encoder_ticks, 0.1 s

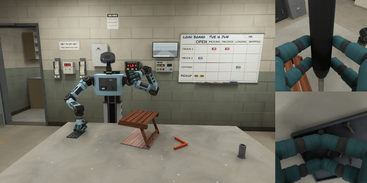R joints 43 32 -59 86 51 -88 68, 484 -166 -1, 0 0 -100, 91 -41 0, 0, tips 19 -5 108, 19 5 108, -19 6 108, -19 -6 108. L joints 7 67 36 125 108 -69 79, 443 272 479, 67 -66 -34, -71 -71 0, 23, tips 19 20 130, 19 -19 130, -19 -19 130, -19 20 130. Torso joints 690. Base. Camera 1825 425 625, -98 -6 -18, -6 100 0
2533,2410,1375,3025,2629,1045,2820,0,19,-5,108,19,5,108,-19,6,108,-19,-6,108,2126,2807,2457,3470,3281,1260,2951,23,19,20,130,19,-19,130,-19,-19,130,-19,20,130,690,0,0,2048

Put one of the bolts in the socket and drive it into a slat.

2536,2411,1377,3029,2632,1039,2821,0,19,-2,106,19,1,105,-19,1,105,-19,0,105,2126,2807,2458,3471,3281,1260,2951,8,19,-1,122,20,17,109,-18,18,107,-18,-17,108,690,0,0,2048
